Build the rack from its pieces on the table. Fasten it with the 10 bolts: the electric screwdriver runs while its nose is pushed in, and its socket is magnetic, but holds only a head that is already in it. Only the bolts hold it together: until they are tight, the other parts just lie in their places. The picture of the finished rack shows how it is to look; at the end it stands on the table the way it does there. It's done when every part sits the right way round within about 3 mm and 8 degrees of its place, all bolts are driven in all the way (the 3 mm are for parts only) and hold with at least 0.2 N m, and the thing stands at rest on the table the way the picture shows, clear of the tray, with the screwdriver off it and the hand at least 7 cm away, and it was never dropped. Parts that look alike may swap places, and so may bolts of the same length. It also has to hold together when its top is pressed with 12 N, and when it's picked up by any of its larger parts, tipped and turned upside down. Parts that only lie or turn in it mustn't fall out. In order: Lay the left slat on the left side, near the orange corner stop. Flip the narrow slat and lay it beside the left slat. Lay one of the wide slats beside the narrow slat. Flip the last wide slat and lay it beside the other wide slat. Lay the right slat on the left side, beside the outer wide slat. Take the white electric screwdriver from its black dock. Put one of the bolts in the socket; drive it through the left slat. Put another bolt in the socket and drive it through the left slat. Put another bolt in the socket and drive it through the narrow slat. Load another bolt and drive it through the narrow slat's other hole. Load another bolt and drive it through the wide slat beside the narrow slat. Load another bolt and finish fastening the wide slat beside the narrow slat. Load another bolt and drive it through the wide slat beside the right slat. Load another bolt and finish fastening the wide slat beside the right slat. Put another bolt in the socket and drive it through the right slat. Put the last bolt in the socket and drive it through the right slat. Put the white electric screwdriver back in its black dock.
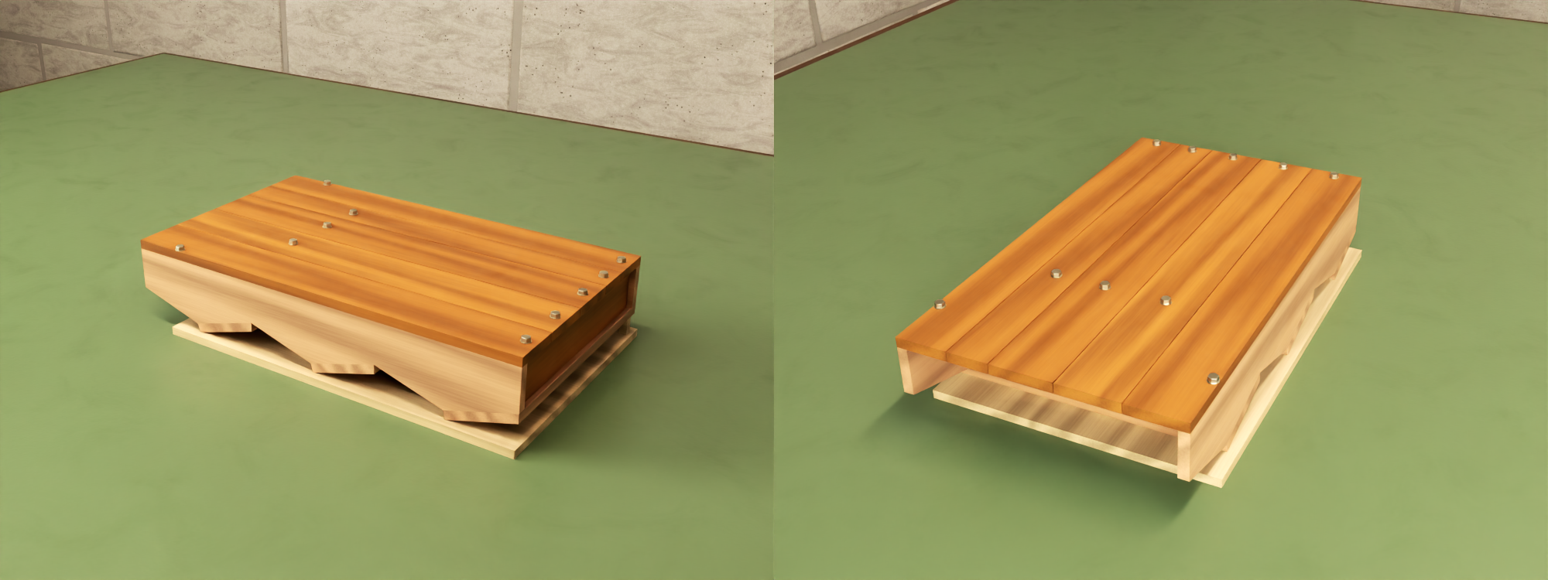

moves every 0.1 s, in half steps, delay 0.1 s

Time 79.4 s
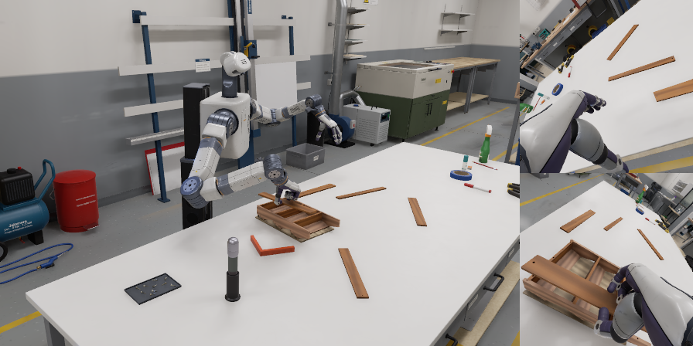C518 R532669657492599515579497561016t517526607i517569608m506545563r490543556l478542551e446655647 L603648826500600500417500556096t515512623i521394624m504394625r487393622l472396602e532634893

hold
Rt501517492
hold
hold
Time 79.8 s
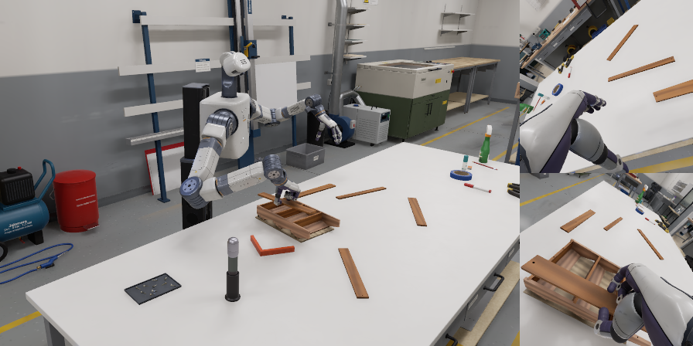C518 R532669657492599515579497561016t517526607i517569608m506545563r490543556l478542551e446655647 L603648825500600500417500556096t515512623i521394624m504394625r487393622l472396602e531634893

hold
hold
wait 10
R500504500
R499516502503500503500
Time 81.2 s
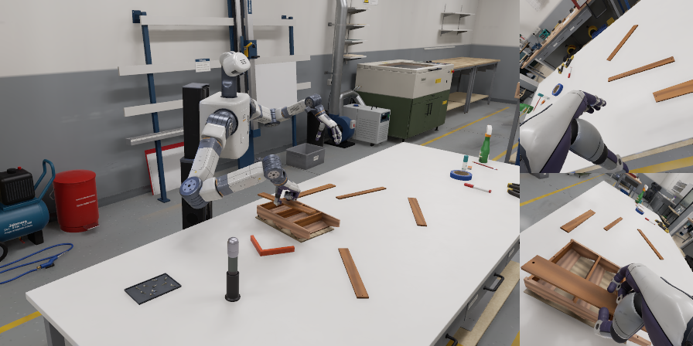C518 R532669656492599515579497561016t517526607i517569608m506545563r490543556l478542551e446655647 L603648825500600500417500556096t515512623i521394624m504394625r487393622l472396602e531634893

R497532505506500505500
R496548507506500507500
R496554507506500507500
R495548506506498505500
